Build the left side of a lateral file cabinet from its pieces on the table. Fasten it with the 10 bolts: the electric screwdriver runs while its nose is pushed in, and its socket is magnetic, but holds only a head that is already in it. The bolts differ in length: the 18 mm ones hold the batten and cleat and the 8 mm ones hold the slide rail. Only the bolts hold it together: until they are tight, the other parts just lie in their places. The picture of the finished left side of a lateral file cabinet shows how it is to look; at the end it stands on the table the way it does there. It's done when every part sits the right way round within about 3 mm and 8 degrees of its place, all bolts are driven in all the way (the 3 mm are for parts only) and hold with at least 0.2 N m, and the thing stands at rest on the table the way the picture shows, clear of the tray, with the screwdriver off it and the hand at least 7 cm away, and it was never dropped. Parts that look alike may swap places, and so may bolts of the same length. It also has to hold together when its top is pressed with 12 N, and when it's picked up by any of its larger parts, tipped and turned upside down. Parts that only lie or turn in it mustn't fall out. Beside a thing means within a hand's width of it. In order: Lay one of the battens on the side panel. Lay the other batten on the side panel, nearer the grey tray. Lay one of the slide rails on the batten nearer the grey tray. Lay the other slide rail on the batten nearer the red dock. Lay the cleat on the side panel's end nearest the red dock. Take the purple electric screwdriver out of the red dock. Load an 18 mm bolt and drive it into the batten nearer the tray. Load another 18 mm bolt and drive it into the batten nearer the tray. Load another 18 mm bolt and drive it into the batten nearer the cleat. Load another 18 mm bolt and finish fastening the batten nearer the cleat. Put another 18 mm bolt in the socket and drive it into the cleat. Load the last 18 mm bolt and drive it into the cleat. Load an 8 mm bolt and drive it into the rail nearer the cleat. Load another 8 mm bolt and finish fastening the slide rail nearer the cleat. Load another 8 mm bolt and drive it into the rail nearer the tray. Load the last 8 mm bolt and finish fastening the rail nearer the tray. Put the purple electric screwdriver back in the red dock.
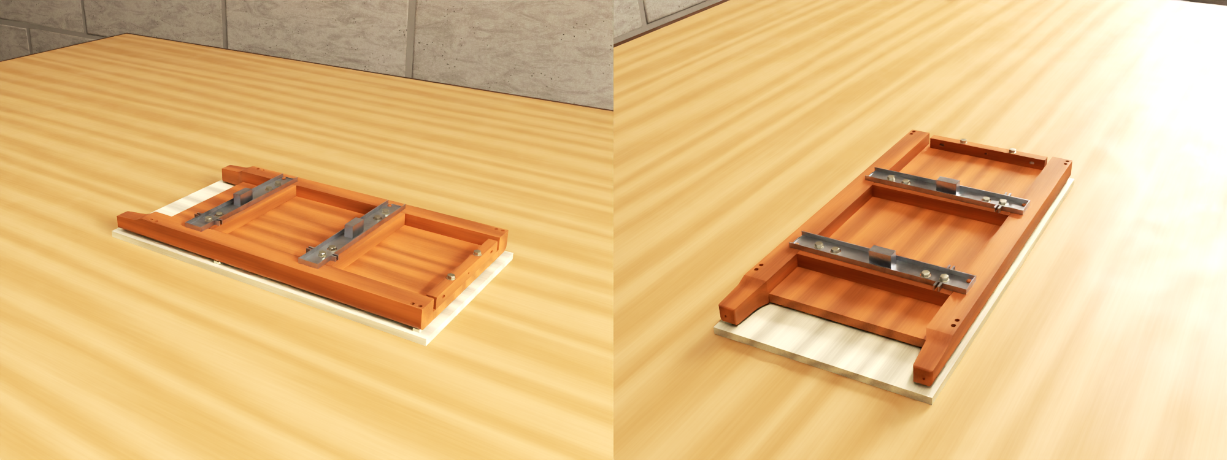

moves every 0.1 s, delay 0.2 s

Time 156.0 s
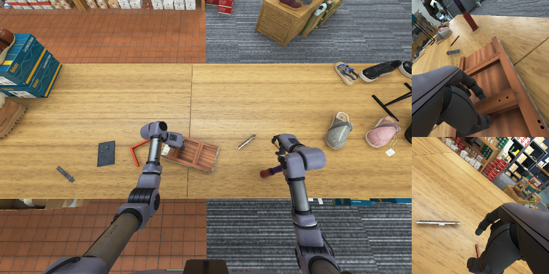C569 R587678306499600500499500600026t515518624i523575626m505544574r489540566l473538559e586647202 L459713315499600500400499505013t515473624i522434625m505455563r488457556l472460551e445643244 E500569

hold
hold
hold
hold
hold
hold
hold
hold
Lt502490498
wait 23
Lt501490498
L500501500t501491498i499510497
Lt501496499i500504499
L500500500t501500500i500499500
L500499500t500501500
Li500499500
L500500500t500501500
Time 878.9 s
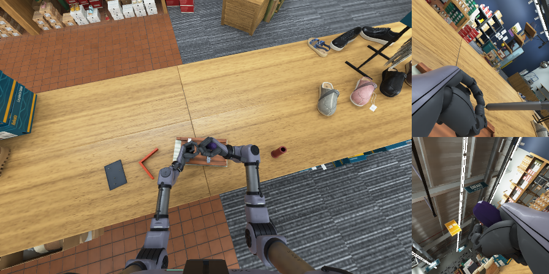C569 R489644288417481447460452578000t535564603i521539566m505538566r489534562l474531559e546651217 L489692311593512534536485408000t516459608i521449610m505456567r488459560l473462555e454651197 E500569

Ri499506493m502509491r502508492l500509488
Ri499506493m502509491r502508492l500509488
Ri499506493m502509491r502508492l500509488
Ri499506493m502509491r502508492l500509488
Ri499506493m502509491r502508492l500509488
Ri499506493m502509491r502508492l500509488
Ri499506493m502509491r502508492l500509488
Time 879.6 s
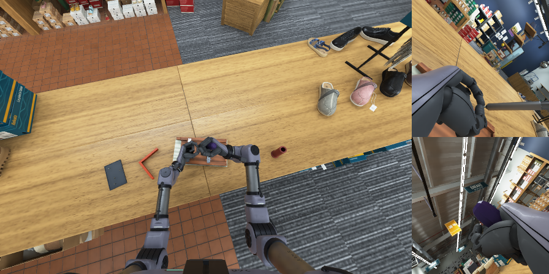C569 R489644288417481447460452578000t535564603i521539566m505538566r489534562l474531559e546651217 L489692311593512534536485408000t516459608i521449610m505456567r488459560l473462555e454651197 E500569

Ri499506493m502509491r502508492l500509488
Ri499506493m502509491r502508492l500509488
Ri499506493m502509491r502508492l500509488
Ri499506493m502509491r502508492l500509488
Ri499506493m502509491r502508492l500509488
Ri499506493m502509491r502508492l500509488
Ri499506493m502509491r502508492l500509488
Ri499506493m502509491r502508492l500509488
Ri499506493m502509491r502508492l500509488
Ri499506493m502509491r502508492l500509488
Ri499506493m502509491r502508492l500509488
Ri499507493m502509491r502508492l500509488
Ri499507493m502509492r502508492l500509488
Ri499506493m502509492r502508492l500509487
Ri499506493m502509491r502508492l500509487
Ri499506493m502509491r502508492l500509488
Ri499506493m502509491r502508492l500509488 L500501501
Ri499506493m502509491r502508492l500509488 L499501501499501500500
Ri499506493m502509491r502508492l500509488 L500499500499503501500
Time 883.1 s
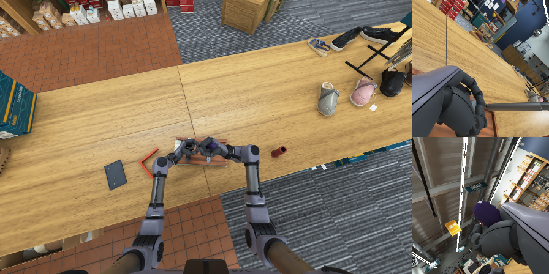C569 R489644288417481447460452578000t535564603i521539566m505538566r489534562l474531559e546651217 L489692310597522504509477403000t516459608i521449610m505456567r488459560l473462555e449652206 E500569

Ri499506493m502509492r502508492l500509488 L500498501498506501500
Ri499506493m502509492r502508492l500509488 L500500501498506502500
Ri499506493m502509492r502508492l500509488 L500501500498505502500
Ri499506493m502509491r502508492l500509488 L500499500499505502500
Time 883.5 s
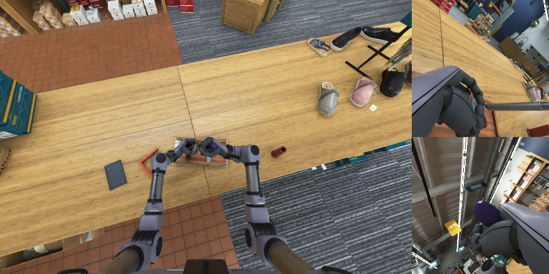C569 R489644288417481447460452578000t535564603i521539566m505538566r489534562l474531559e546651217 L489693310597525495502475403000t516459608i521449610m505456567r488459560l473462555e447652210 E500569

Ri499506493m502509491r502508492l500509488 L500498500499506502500
Ri499506493m502509491r502508492l500509488 L500499501498506501500
Ri499506493m502509491r502508492l500509488 L500500501498505501500
Ri499507493m502509491r502508492l500509488 L500500500498505502500
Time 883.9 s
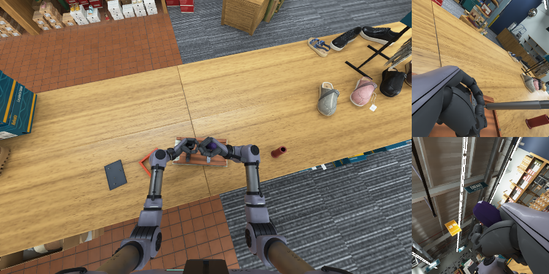C569 R491642289417481447461452578000t535564603i521539566m505538566r489534562l474531559e548649217 L491691310595527486494473404000t516459608i521449610m505456567r488459560l473462555e449650214 E500569

Ri499506493m502509492r502508492l500509488 L500499500498506502500
Ri499506493m502509492r502508492l500509488 L499500501498506502500
Ri499506493m502509492r502508492l500509488 L499500502499506501500
Ri499506493m502509491r502508492l500509488 L500499502499505501500
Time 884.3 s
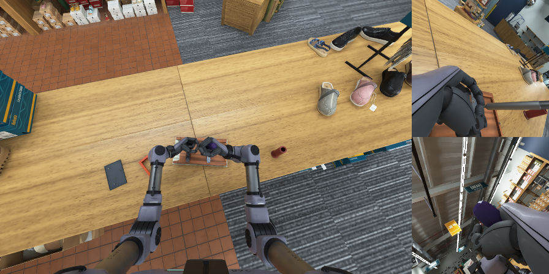C569 R491642289417481447461452579000t535564603i521539566m505538566r489534562l474531559e548649217 L491691310593529478487470406000t516459608i521449610m505456567r488459560l473462555e448649218 E500569

Ri499506493m502509491r502508492l500509488 L501498501498505502500
Ri499507493m502509491r502508492l500509488 L501500501498506502500
Ri499507493m502509491r502508492l500509488 L500501501498506502500
Ri499506493m502509491r502508492l500509488 L500500501498505502500
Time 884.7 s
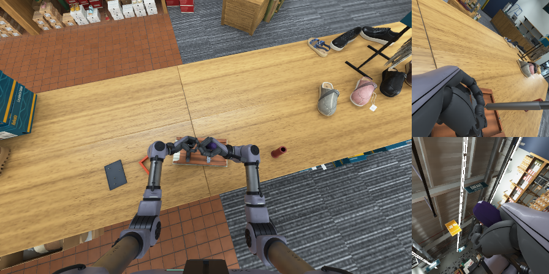C569 R489644288417481447460452578000t535564603i521539566m505538566r489534562l474531559e546651217 L489692310591530470480467408000t516459608i521449610m505456567r488459560l473462555e445651222 E500569

Ri499506493m502509492r502508492l500509488 L500499500498506502500
Ri499506493m502509492r502508492l500509488 L500499500498506501500
Ri499506493m502509492r502508492l500509488 L500500501499505501500
Ri499507493m502509491r502508492l500509488 L501499501499506502500
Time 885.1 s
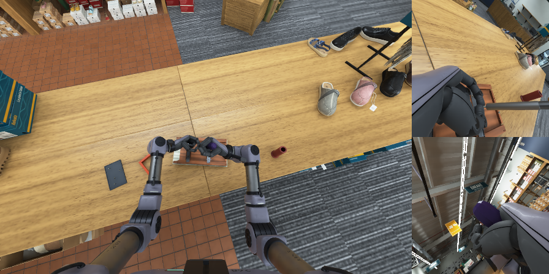C569 R491642289417481447461452578000t535564603i521539566m505538566r489534562l474531559e548649217 L491690310587531461473464411000t516459608i521449610m505456567r488459560l473462555e447648227 E500569

Ri499506493m502509491r502508492l500509488 L501499501498506502500
Ri499506493m502509491r502508492l500509488 L501500501498505501500
Ri499506493m502509491r502508492l500509488 L500501501498505501500
Ri499506493m502509491r502508492l500509488 L500500501498506502500
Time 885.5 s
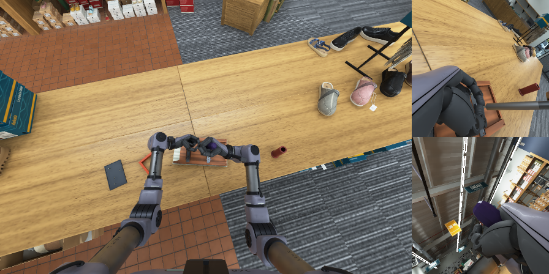C569 R489644288417481447460452578000t535564603i521539566m505538566r489534562l474531559e546651217 L489692310583532454467461414000t515459608i521449610m505456567r488459560l473462555e446648231 E500569

Ri499507493m502509492r502508492l500509488 L500498501499506502500
Ri499507493m502509492r502508492l500509488 L501500501499506502500
Ri499506493m502509492r502508492l500509488 L501501501498506502500
Ri499506493m502509491r502508492l500509488 L501500501498505502500
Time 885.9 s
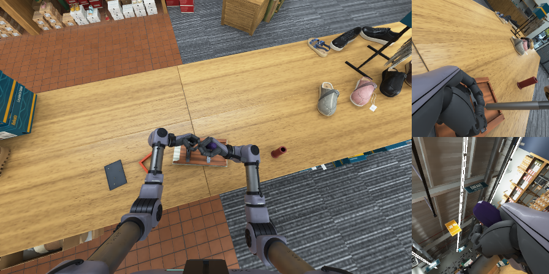C569 R489644288417481447460452578000t535564603i521539566m505538566r489534562l474531559e546651217 L489692310578533446461458418000t515459608i521449610m505456567r488459560l473462555e446647236 E500569

Ri499506493m502509491r502508492l500509488 L500498501498505501500
Ri499506493m502509491r502508492l500509488 L500500501499506501500
Ri499506493m502509491r502508492l500509488 L500501501499506502500
Ri499506493m502509491r502508492l500509488 L501500501498506502500
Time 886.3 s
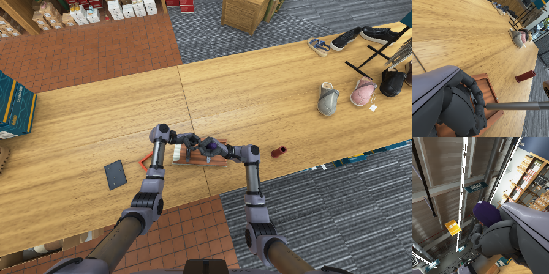C569 R489644288417482447460452578000t535564603i521539566m505538566r489534562l474531559e546651217 L489692309572532439455455423000t515459608i521449610m505456567r488459560l473462555e447644241 E500569

Ri499506493m502509492r502508492l500509488 L501498500498506502500
Ri499506493m502509492r502508491l500509488 L500500501498505502500
Ri499506493m502509492r502508491l500509488 L500501501498505502500
Ri499506493m502509491r502508492l500509488 L501500500499506502500
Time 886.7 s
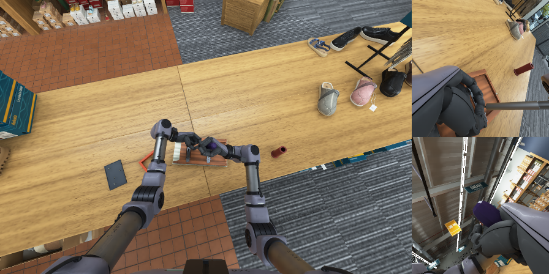C569 R489644288417481447460452578000t535564603i521539566m505538566r489534562l474531559e546651217 L489692309566533432450452428000t515459608i521449610m505456567r488459560l473462555e448642246 E500569

Ri499506493m502509491r502508492l500509488 L501498500499505501500
Ri499506493m502509491r502508492l500509488 L500499501
Ri499506493m502509491r502508492l500509488 L499502501
Ri499507493m502509492r502508492l500509488 L499503501
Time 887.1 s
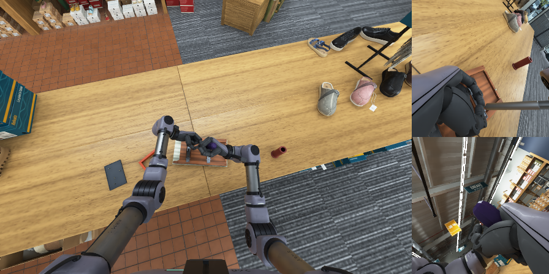C569 R489644288417481447460452578000t535564603i521539566m505538566r489534562l474531559e546651217 L489692309560532427446449433000t515459608i521449610m505456567r488459560l473462555e449639251 E500569

Ri499507493m502509492r502508492l500509488 L499503501
Ri499506493m502509492r502508492l500509488
Ri499506493m502509491r502508492l500509488
Ri499506493m502509491r502508492l500509488
